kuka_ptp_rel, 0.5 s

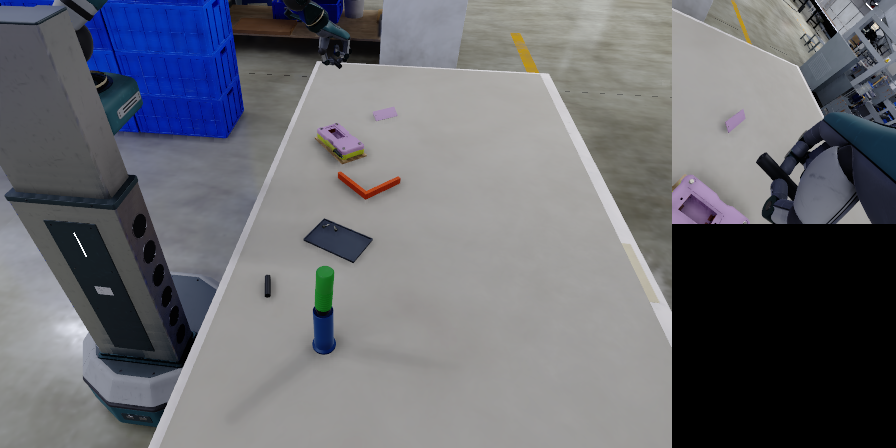R joints 60 41 88 14 -7, 406 -566 1024, -5 -5 -100, 58 -81 1, 2, tips 19 34 106, 19 57 108, 6 45 63. Torso joints 710. Base. Camera -879 -729 1551, 74 10 -66, 13 -99 0

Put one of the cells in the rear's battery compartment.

PTP_REL {A1 -0.06, A2 8.23, A3 -0.99, A4 -7.24, A5 0.05}
GRIP(0.2)
SET_base({forward -0.3, left 0.0, turn_left -0.01})
